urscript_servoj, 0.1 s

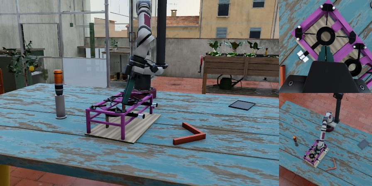R joints -15 44 81 -39 58 67, 507 60 117, 20 -26 -94, -80 -60 0, 2. Camera 1343 339 364, -94 -25 -24, -26 97 1
servoj([-0.2648, 0.7708, 1.4192, -0.6875, 1.0154, 1.1746])
rq_move(248)

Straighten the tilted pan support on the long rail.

servoj([-0.2773, 0.7618, 1.4432, -0.7274, 0.9918, 1.2097])
rq_move(255)
